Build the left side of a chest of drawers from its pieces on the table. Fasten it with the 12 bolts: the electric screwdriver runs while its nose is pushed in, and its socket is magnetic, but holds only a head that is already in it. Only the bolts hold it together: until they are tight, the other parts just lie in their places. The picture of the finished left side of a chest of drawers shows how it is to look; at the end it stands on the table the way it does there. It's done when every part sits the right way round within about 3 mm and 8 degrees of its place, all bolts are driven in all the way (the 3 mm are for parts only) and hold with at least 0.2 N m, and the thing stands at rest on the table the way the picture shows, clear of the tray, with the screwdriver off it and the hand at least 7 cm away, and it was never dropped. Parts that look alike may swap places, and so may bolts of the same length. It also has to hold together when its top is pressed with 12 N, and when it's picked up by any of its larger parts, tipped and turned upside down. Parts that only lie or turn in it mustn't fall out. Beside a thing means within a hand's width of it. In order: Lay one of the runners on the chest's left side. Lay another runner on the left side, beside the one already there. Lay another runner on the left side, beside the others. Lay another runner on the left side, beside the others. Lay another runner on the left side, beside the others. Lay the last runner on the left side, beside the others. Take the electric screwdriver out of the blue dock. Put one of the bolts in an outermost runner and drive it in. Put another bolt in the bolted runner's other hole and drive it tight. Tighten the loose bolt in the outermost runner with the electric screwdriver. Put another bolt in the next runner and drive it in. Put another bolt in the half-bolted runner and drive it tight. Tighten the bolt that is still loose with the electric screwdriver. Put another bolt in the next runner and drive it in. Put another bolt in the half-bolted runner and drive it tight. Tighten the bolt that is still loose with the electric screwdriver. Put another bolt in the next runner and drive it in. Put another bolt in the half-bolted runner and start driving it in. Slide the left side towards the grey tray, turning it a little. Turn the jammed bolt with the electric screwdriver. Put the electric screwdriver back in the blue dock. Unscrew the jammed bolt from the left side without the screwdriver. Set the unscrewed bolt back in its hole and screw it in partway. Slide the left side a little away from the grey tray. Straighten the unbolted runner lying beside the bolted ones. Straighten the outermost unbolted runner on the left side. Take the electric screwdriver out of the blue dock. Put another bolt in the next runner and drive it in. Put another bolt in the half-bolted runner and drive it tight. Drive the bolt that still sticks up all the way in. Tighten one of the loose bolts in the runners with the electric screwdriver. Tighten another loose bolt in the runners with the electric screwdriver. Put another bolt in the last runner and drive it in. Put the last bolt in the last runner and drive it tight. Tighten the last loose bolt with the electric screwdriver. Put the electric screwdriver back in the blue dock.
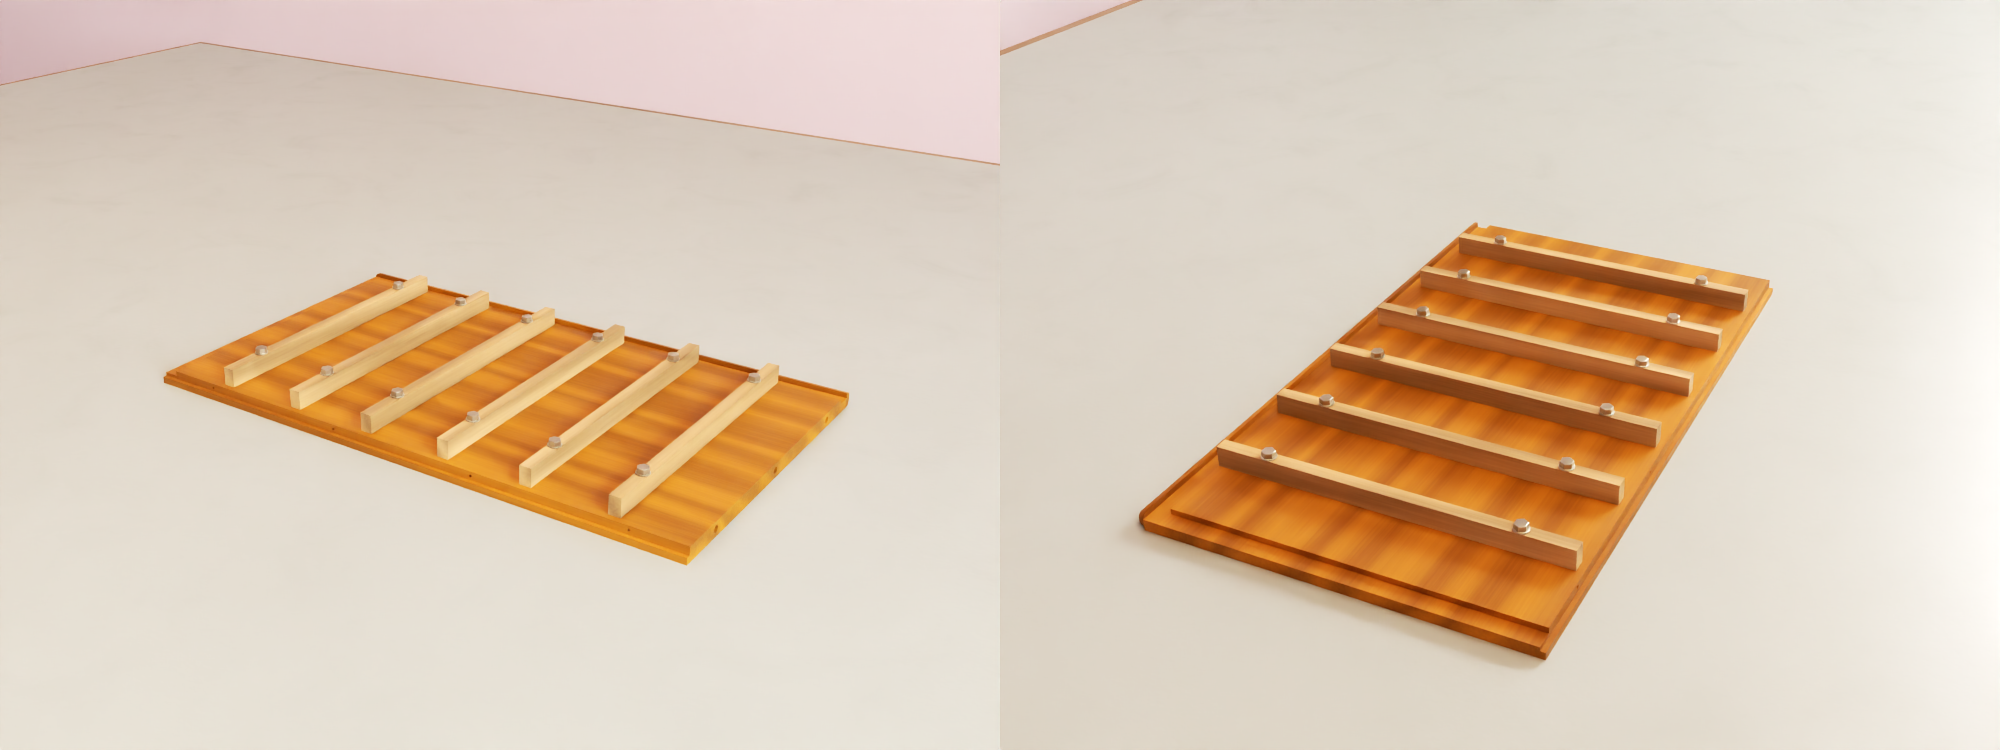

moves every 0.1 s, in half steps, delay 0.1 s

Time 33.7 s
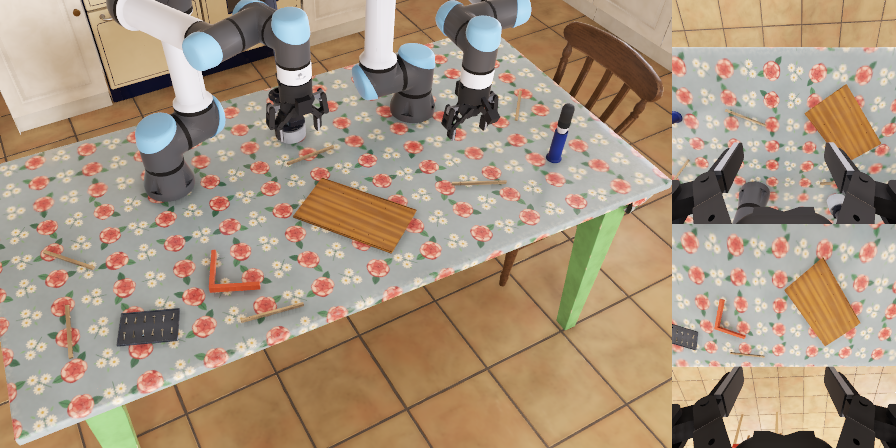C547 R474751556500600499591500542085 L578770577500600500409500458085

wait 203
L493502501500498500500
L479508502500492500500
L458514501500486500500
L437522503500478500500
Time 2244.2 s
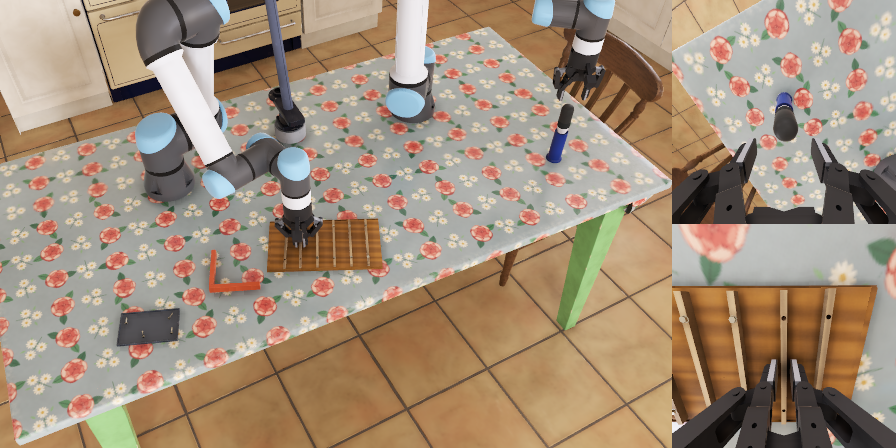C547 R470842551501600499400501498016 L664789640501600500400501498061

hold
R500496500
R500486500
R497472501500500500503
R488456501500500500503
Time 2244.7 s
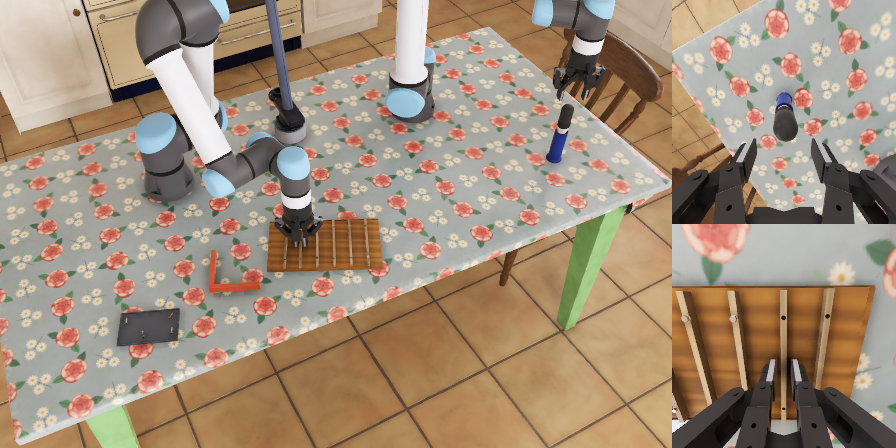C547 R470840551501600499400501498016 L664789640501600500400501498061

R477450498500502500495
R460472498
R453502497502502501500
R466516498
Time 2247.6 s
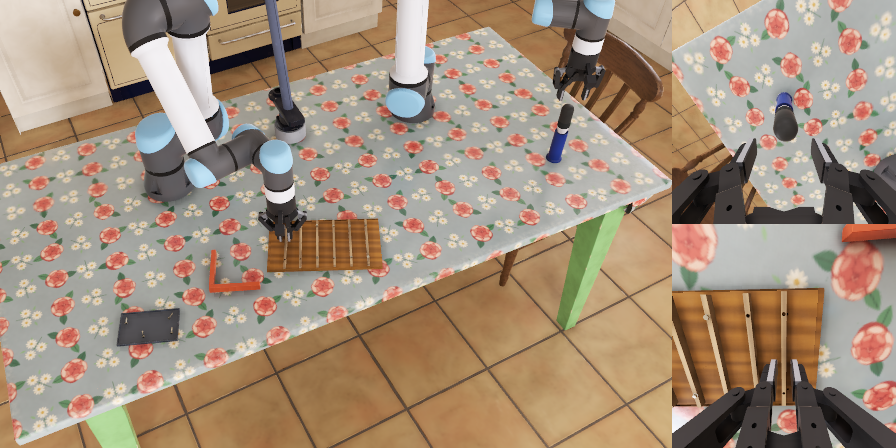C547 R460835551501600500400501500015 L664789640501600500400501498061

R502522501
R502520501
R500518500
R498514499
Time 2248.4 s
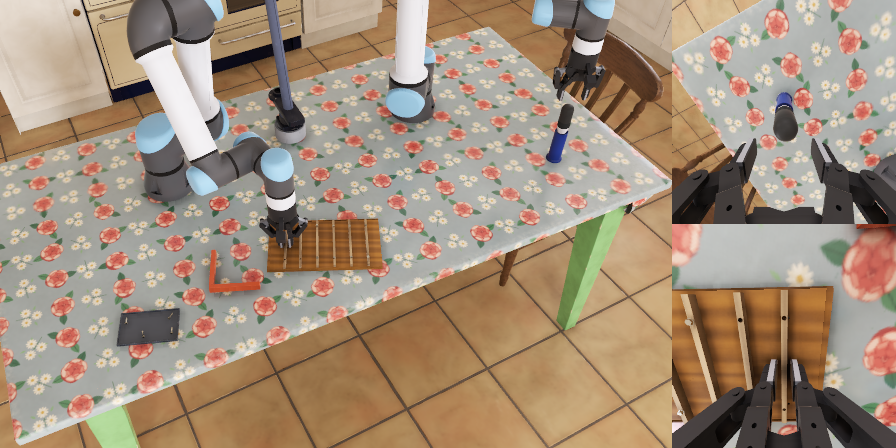C547 R460841551501600500400501500015 L664789640501600500400501498061

hold
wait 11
R500498500
R499496502
R495498502500498500500
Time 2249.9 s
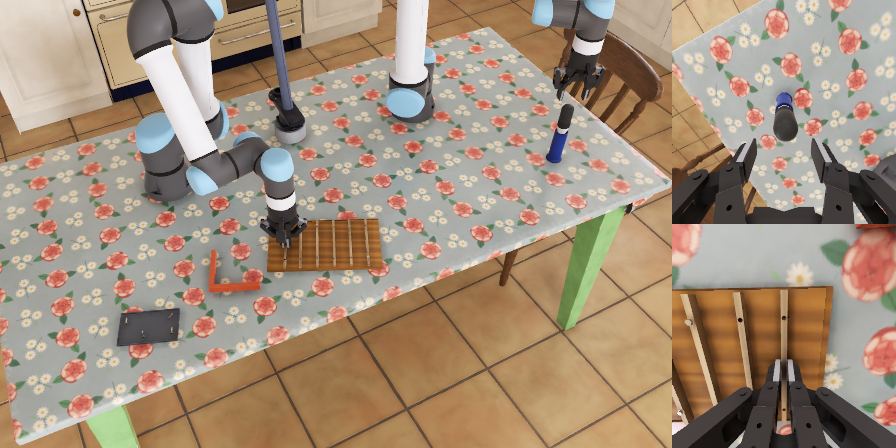C547 R460841551501600500400501500005 L664789640501600500400501498061

R490500502
R493500501500498500500
hold
hold
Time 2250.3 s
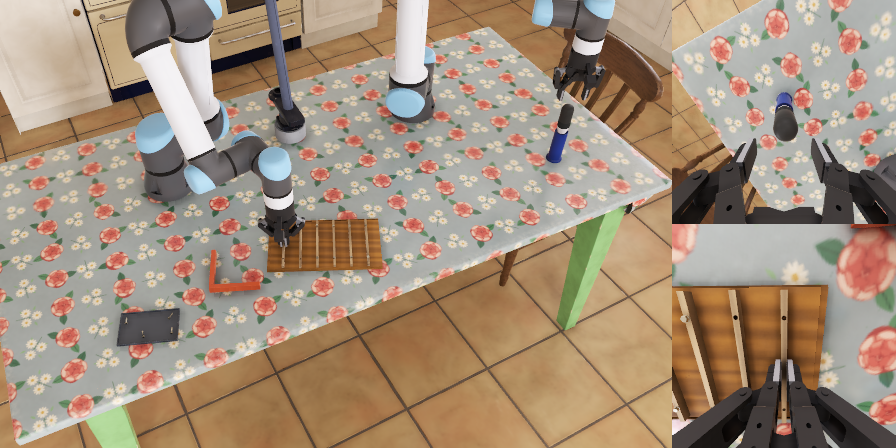C547 R458841551501600500400501499005 L664789640501600500400501498061

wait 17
R500502500
R500504500
hold
R500502500
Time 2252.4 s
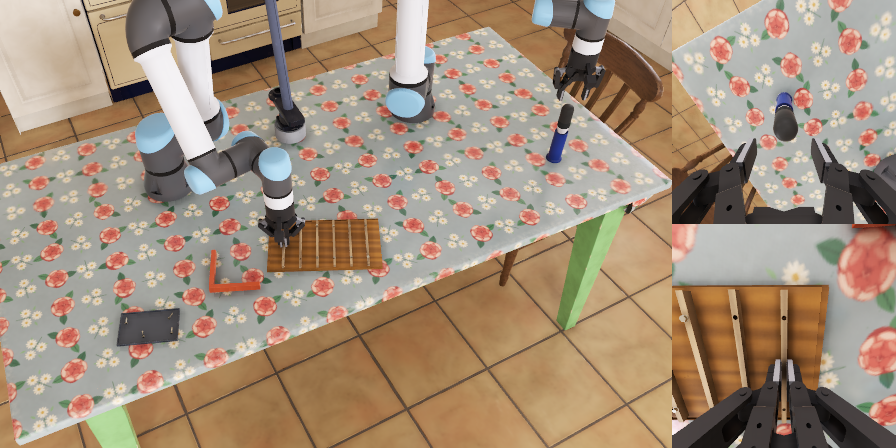C547 R458841551501600500400501499005 L664789640501600500400501498061

R500502500
hold
R500504500
hold
R500502500
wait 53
R500502500500500500514
R500502500500500500510 L498510499
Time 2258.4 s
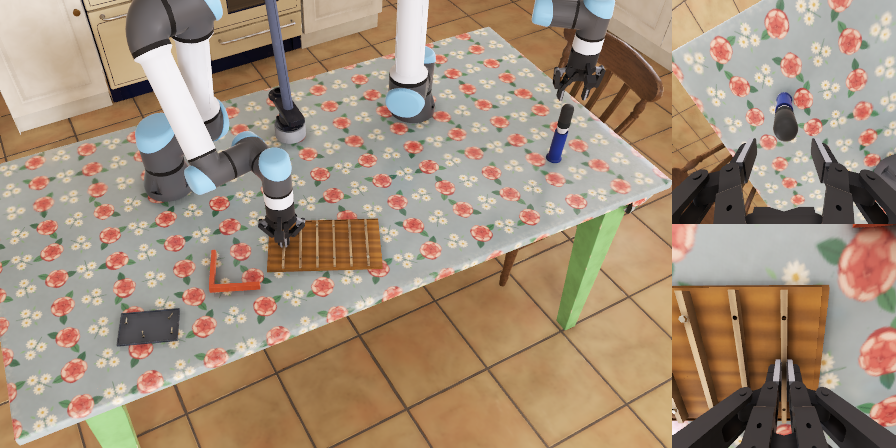C547 R458841551501600500400501499005 L664789640501600500400501498061

L496522498
L497538497
L499548497
R500488500 L498550499
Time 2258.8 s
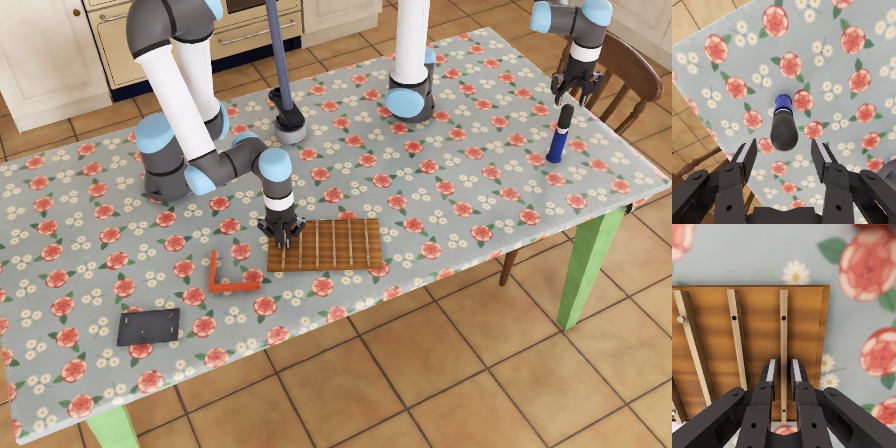C547 R458842551501600500400501499016 L664795640500600500400500498061

R499472497 L498542499
R489458486500508500500 L500532500
R475452473497522501500 L500524500500500500460
R458462457497536501500 L500514500500500500460
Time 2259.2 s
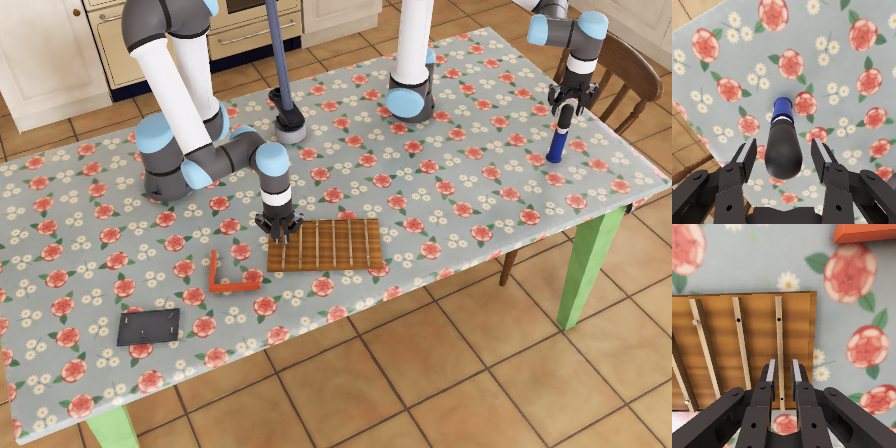C547 R457835549501600499400501503016 L664804640500600500400500498060

R445476445497548501500 L500504500498500499460
R441488441497556503500 L498500499500500500490
R441494441494560504494 L498502499500500500490
R443498442494562504500 L500502500500500500490
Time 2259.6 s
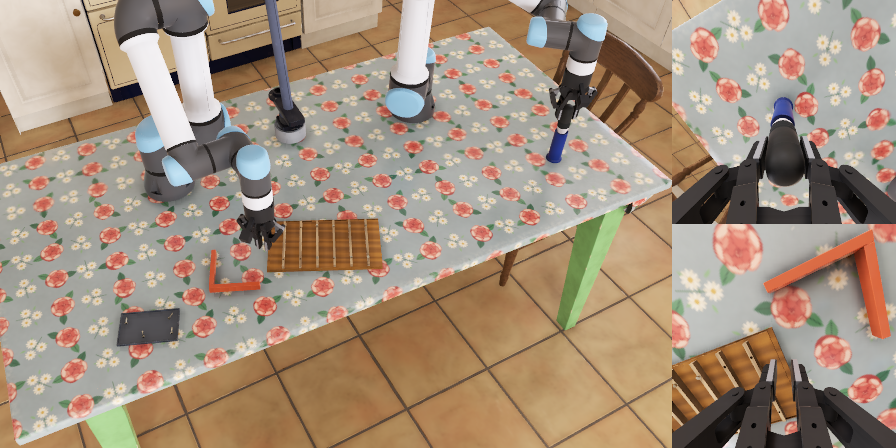C547 R445830538499600497408501540016 L664804640501600500400501498037

R446500444496564505500
R449500447496564505500
R448498449496564505500
R449498451495566507500
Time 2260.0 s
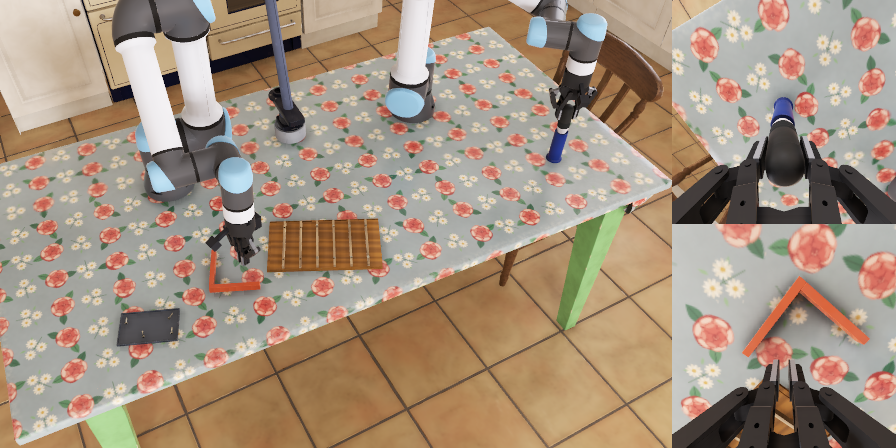C547 R433830526495600495438501578010 L664804640501600500400501498037

R451498452497566507500
R452498450497566507500
R453498453499566506500
R451498452499566506500
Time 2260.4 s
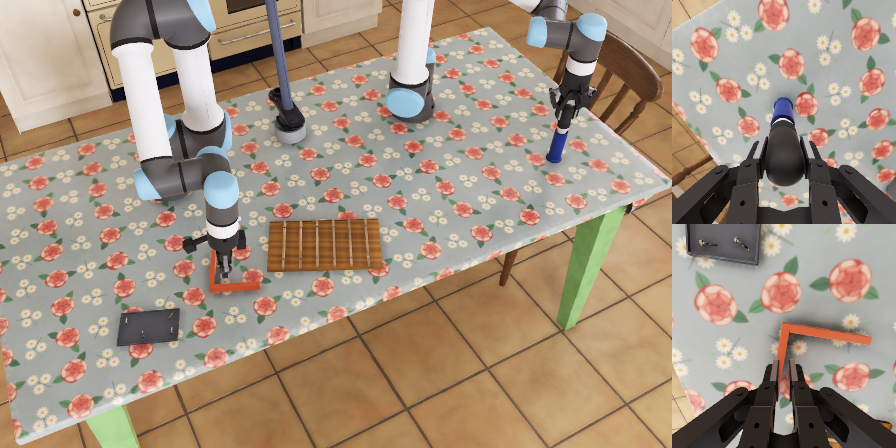C547 R422829515489599498484501599010 L664804640501600500400501498037

R451498452499566506500
R451498452501568507500
R451496452501566507500
R452498450502566505500
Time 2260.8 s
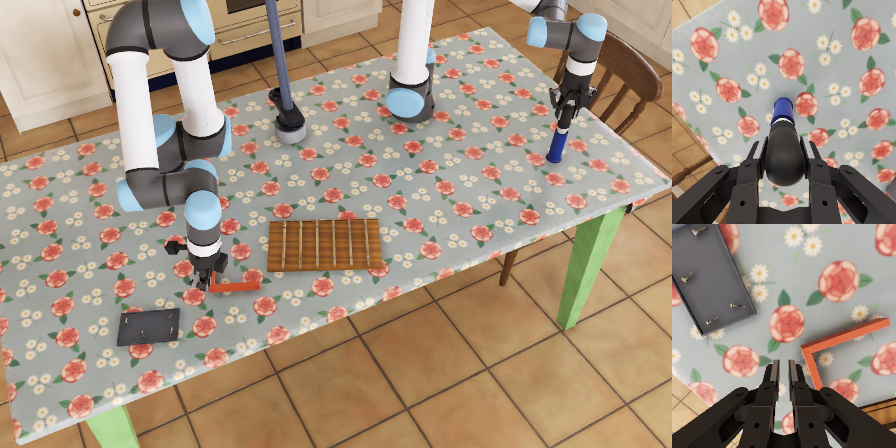C547 R411829504485599505535500594010 L664804640501600500400501498037

R450498450502564505500
R448498449504564506500
R448498449505564504500
R446500448505562502500
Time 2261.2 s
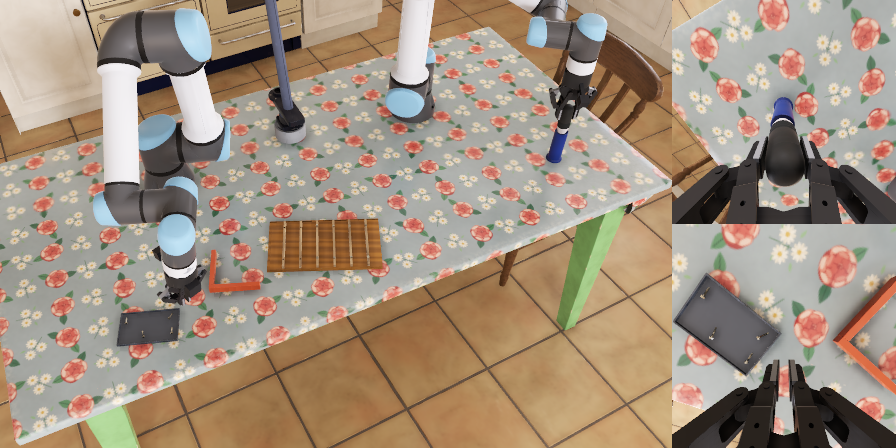C547 R400828493487598515575500566010 L664804640501600500400501498037

R445500445504558502500
R444500443504556502500
R443500442504552502500
R447504446504540502500
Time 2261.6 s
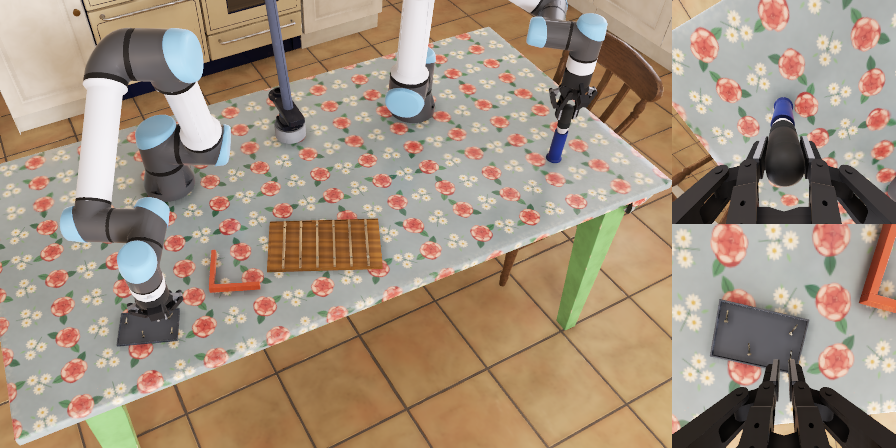C547 R388828481494597523596500526010 L664804640501600500400501498037

R458508455502528501500
R472512470502516501500
R485516485
R492514494
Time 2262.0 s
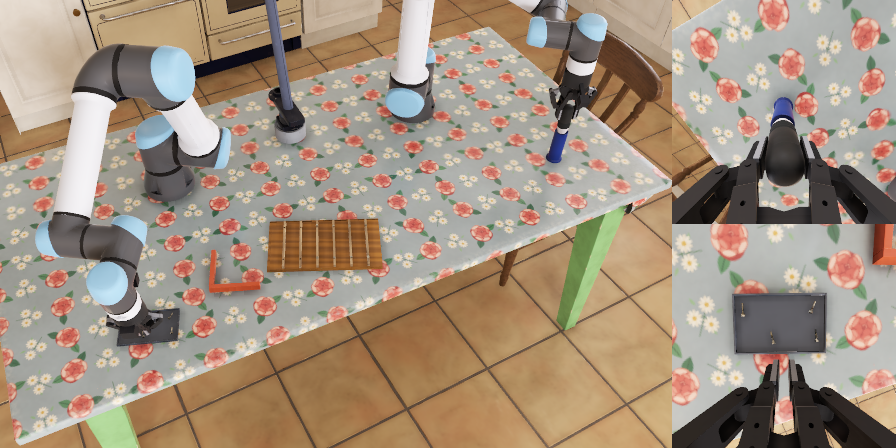C547 R380830472498597525600500508010 L664804640501600500400501498037

hold
hold
hold
hold
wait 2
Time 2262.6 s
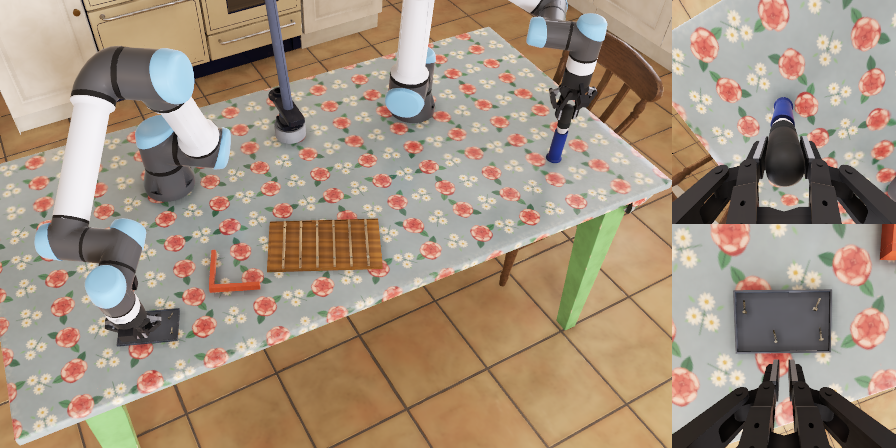C547 R379831472498597525600500508010 L664804640501600500400501498037

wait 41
R500500500500502500500 L498498499
R499500502498512499500 L498488499
R500502504497524501500 L498474499
R499502506497538501500 L500452500
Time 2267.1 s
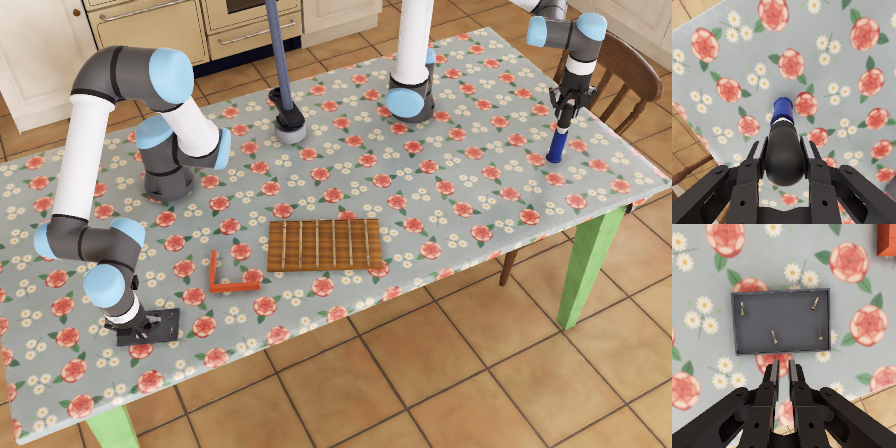C547 R379831472500597524600500502010 L663803640501600500400501498036

R497502507496552500500 L501432503
R497502507493562501500 L502412501
R497504507493568501500 L502398501
R497504507495570502500 L500392500
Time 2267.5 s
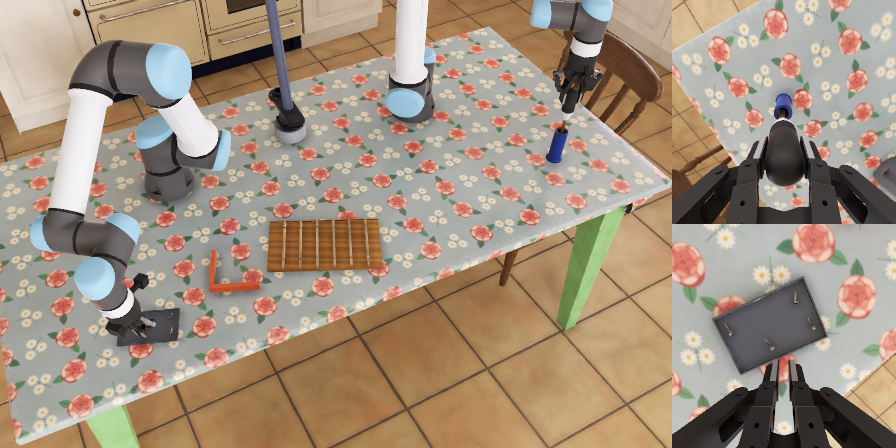C547 R378832474508598519592500461010 L664787640501600500400501498036

R497502507495568502500 L491400496
R498502505494568504500 L462426483
R498502505496570505500 L432456470
R498502505498570505500 L414480462
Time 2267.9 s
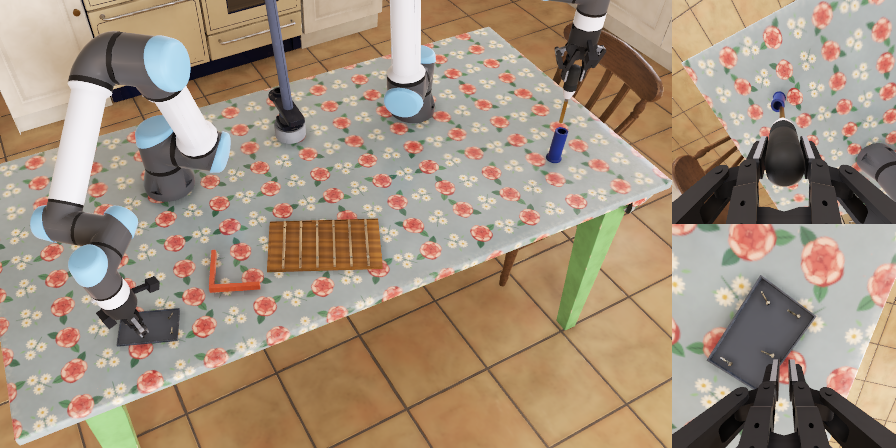C547 R378832475513599509560499420010 L658769637501600500400501498036

R498502505497570507500 L405494458
R497502507497568507500 L402500459
R497504507498568505500 L404502460
R496502505499570506500 L402502459
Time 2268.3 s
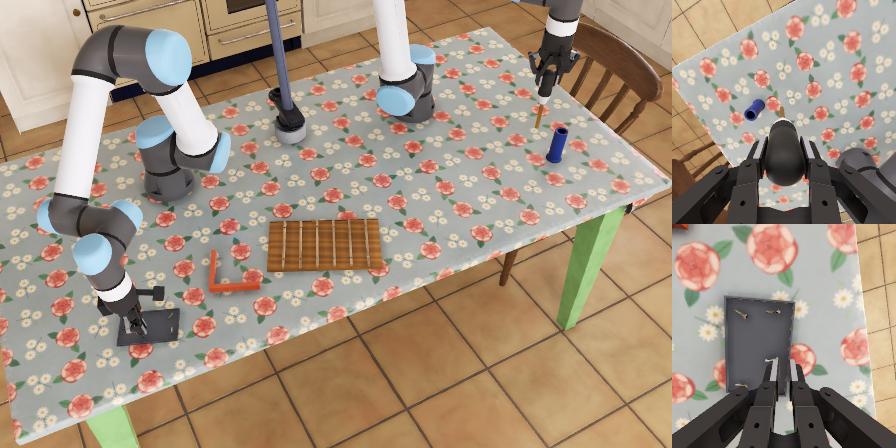C547 R377833476512599501511499401010 L637768629501600501400501498036

R496502505501570507500 L402500459
R497504507501568507500 L404498460
R497504507502568505500 L405500458
R497504507502570505500 L402500459
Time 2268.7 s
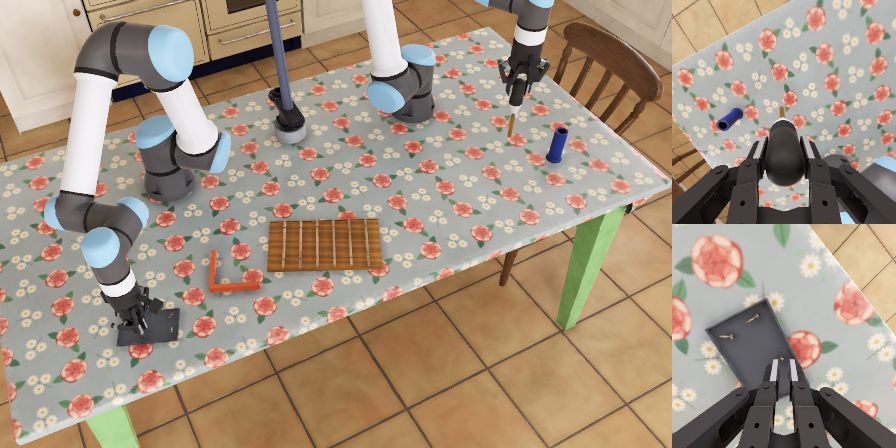C547 R376834478506600497459499409010 L615769620501600501400501498036

R495504507504570506500 L404500460
R494504508505570504500 L405500458
R496504509505566504500 L405502458
R495506511505556504500 L403502457
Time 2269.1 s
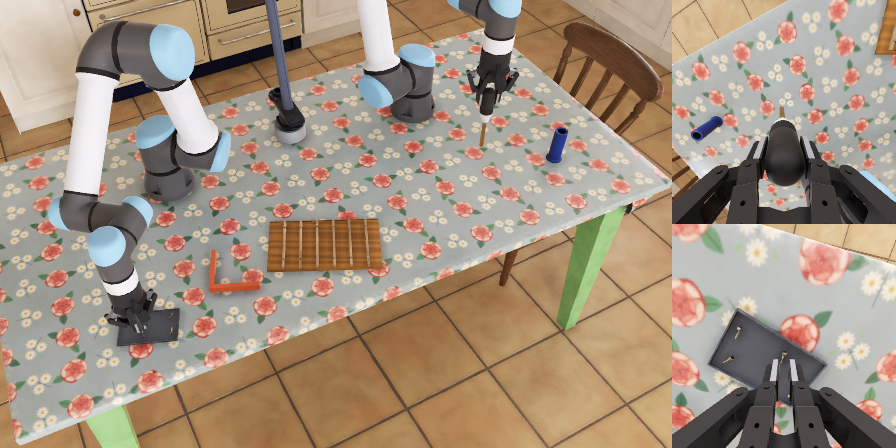C547 R375835480501600498418500443010 L594769611501600501400501498036

R495510511504542502500 L403502457
R495516511502522501500 L406502456
R496518509 L404500455
R498512505 L404500455
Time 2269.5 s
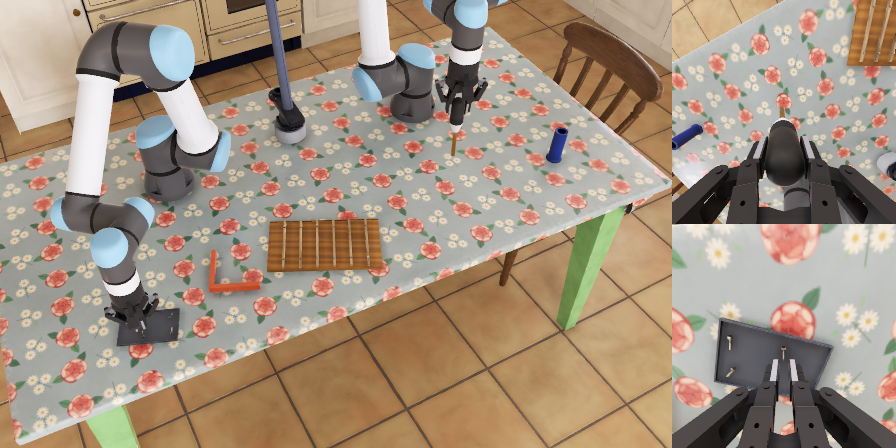C547 R374837482500600499406500466010 L573770601501600501400501498036

R500504500500500500500 L407500457
L406500456
L403500457
L401502457
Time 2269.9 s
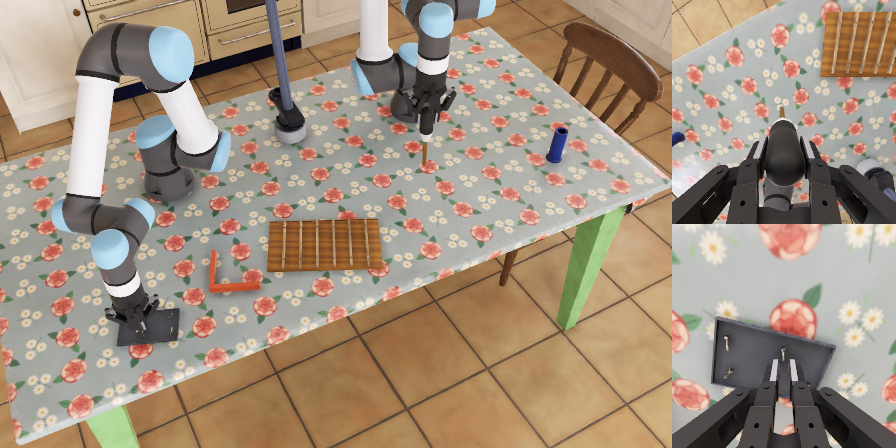C547 R374838482500600500406499466010 L552770592501600501400501498036

L401504457
L404504455
L404502455
L402500455
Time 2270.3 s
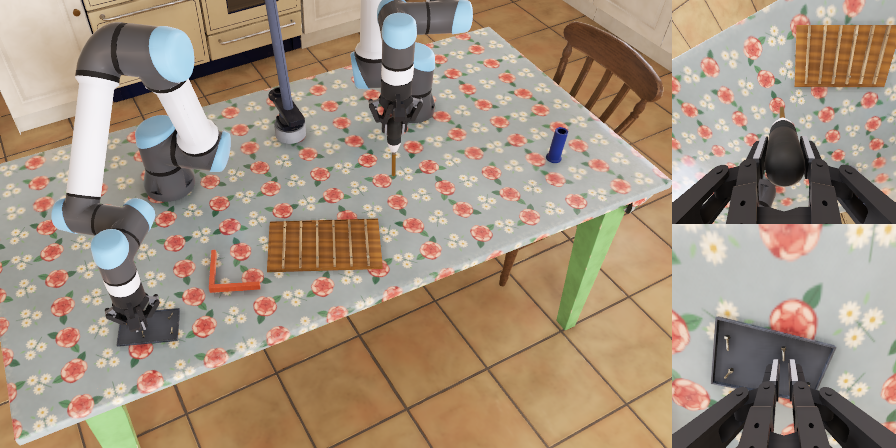C547 R374838482500600500406499466010 L530771583501600501400501498036

L402500455
L406502456
L405502458
L405502458
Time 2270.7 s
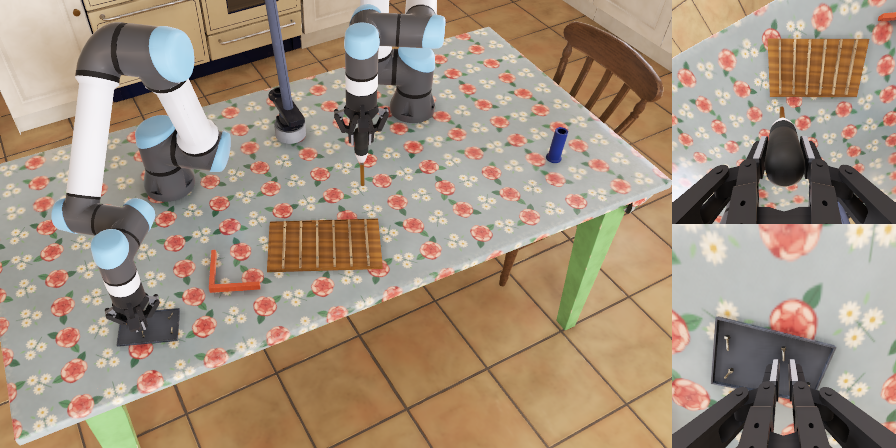C547 R374838482500600500406499466010 L509771574501600501400501498036

L403502457
L404502455
L404500455
L413502460
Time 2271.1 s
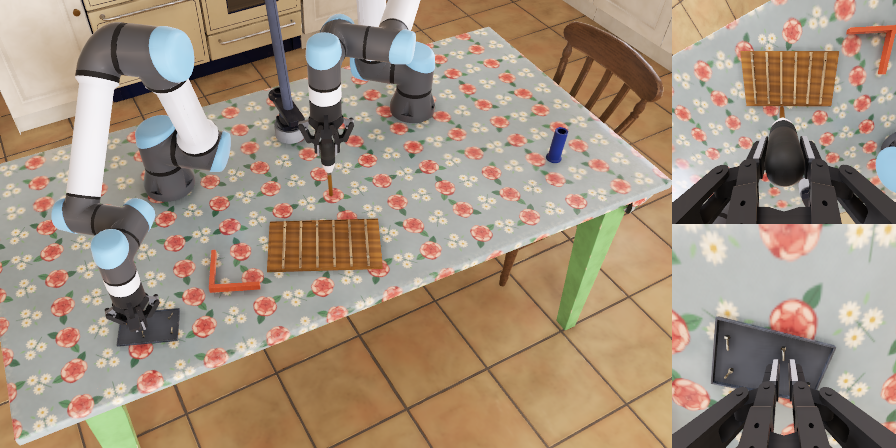C547 R374838482500600500406499466010 L487772565501600501400501498036

L425502467
L447502477
L468502484
L486500492
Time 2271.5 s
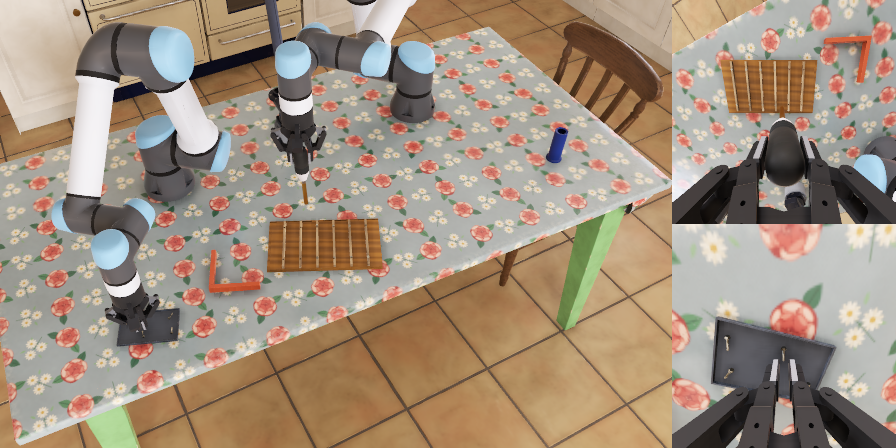C547 R374838482500600500406499466010 L473772559500600500400500498036

hold
hold
hold
hold
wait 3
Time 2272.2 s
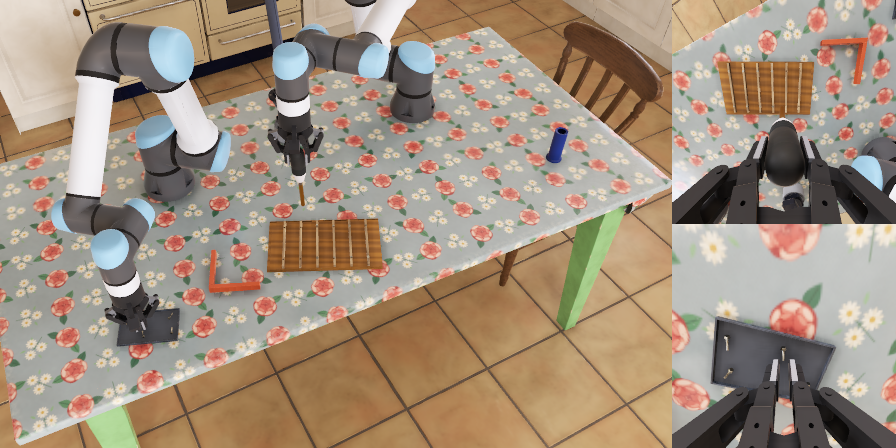C547 R374838482500600500406500466010 L472772558500600500400500498036

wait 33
R502502501
R501506503
R501510503
R500510500
R500510500
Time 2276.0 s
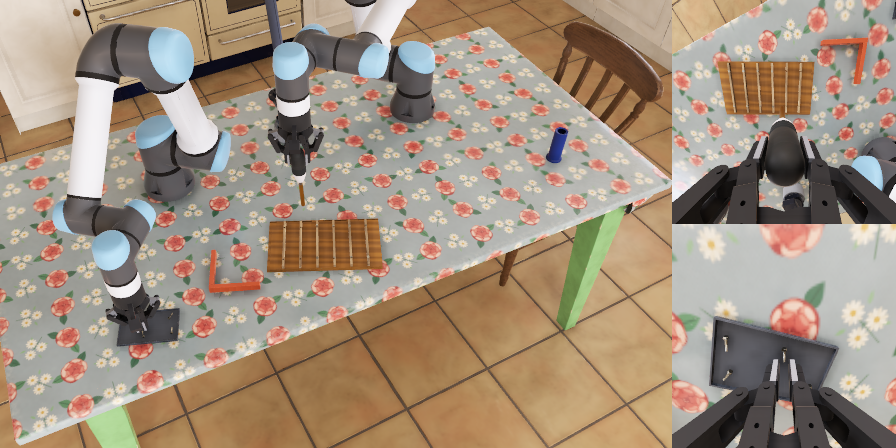C547 R374840482500600500406500466010 L472772558500600500400500498036

R500510500
R500512500
R500512500
R500510500
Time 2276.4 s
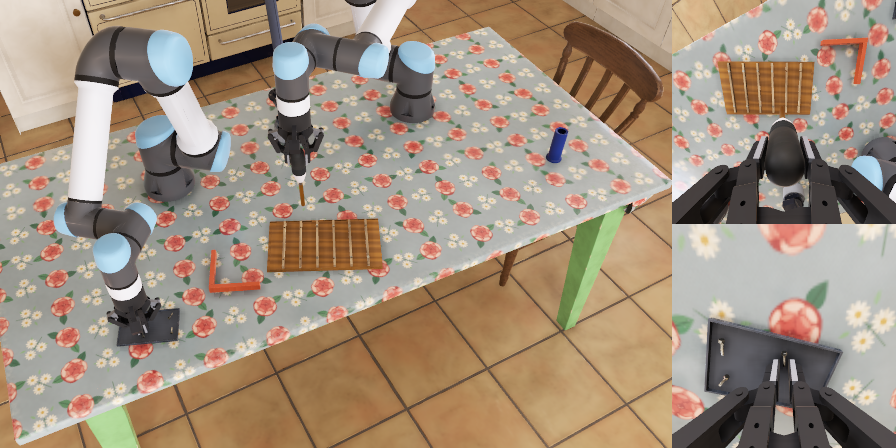C547 R374842482500600500406500466010 L472772558500600500400500498036

hold
R500502500
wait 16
R500502500500500500490
hold
hold
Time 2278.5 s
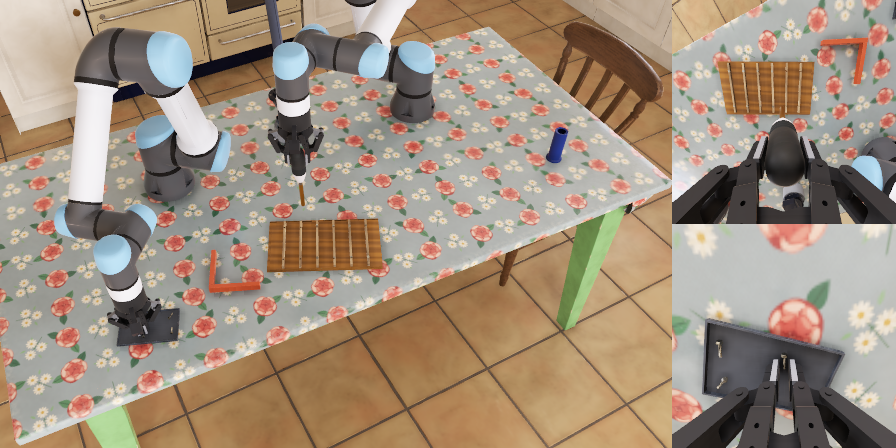C547 R374843482500600500406500466003 L472772558500600500400500498036

hold
hold
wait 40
R502494501
R501480503
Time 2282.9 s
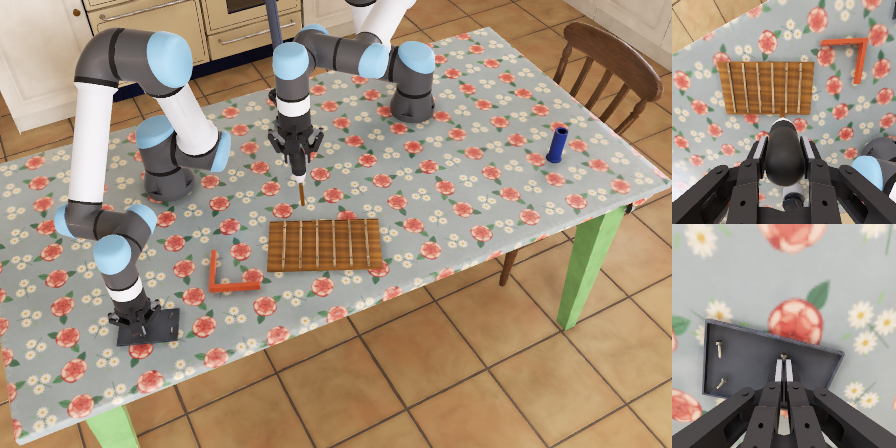C547 R374843482500600500406500466001 L472772558500600500400500498036

R507462503501494498500
R517448505505486493500
R536450512512472488500
R556466518517456481500
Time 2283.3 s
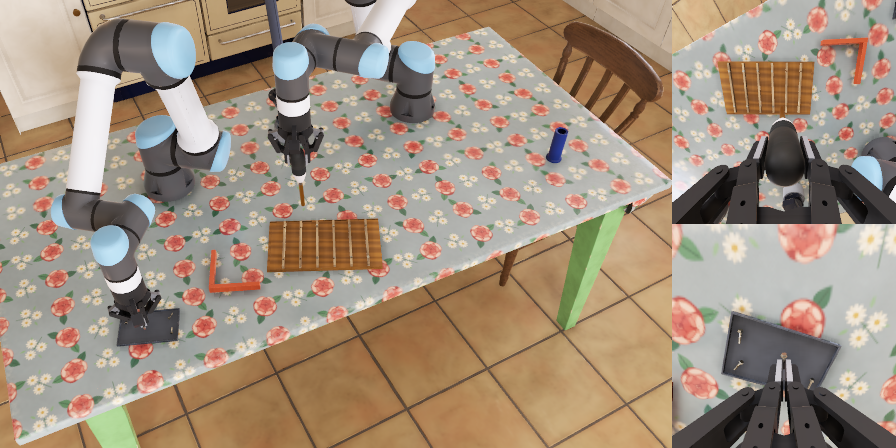C547 R377834483503600502409503458001 L472772558500600500400500498036

R565478522519448476500
R570482524521446472500
R573484528521446472500
R570486531520446469500
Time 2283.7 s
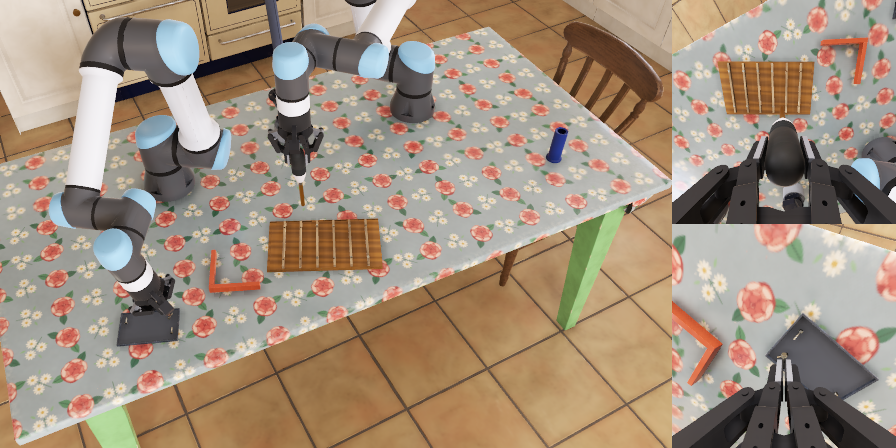C547 R391829489515597519434524429001 L472772558500600500400500498036

R571486533519448467500
R568486534518450464500
R570488535517450462500
R570490535516452459500
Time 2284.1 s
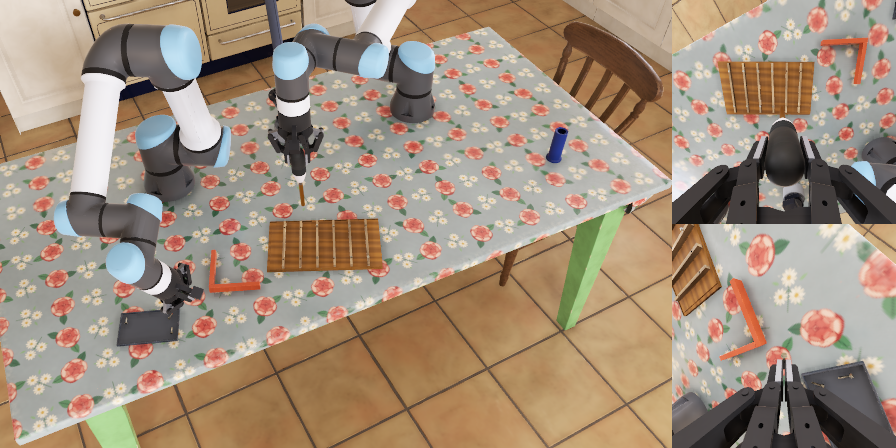C547 R406826496526588539474546415001 L472772558500600500400500498036

R572492536516456459500
R571492538515458456500
R568492539515460452500
R569494537515462450500
